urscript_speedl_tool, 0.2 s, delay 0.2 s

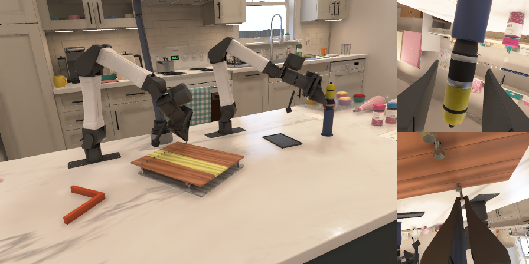R -75 350 1026, 43 73 53, -78 1 62, 6. L 511 263 1148, 89 39 -25, 27 -1 96, 55. Camera 412, -2 30 95, 100 7 0

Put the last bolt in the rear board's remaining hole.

speedl(in_tool([0.005, 0.001, 0.006, 0.00, 0.00, 0.00]), a=5) # right
rq_move(240) # right
speedl(in_tool([0.000, 0.000, 0.000, 0.00, 0.00, 0.00]), a=5) # left
rq_move(69) # left
